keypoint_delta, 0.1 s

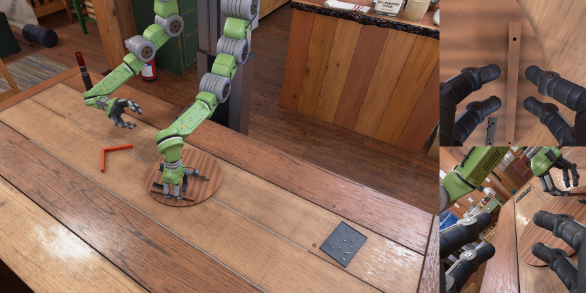R -355 779 1026, 82 0 -57, -42 69 -60, 40, tips 18 -28 146, 18 28 146, -18 28 146, -18 -27 146. L -160 908 742, 1 100 0, -26 0 -96, 23, tips 18 19 146, 18 -20 147, -18 -20 146, -18 20 147. Base. Camera 1710, 0 68 74, 100 0 0

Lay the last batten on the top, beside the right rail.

R500500500t500500500i500500500m500500500r500500500 L499471500500501496503500505t500500500i500500500m500500500r500500500 B500500500
